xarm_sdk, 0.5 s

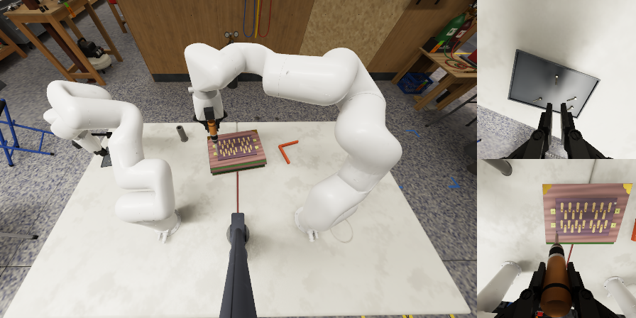R 371 101 317, -2 0 -100, 17 -99 -1, 31. L 424 754 66, 0 0 -100, -86 -52 0, 12. Camera -91 -1 794, 53 -1 -85, -1 -100 0
right.set_servo_cartesian([370.6, 101.4, 316.9, -179.7, 1.2, 9.9])
right.set_gripper_position(296)
left.set_servo_cartesian([423.6, 753.8, 65.7, 180.0, 0.1, -58.8])
left.set_gripper_position(113)

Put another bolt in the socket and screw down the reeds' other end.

right.set_servo_cartesian([371.1, 100.4, 305.8, -179.7, 1.2, 9.8])
right.set_gripper_position(0)
left.set_servo_cartesian([423.5, 753.8, 66.1, 180.0, 0.1, -58.8])
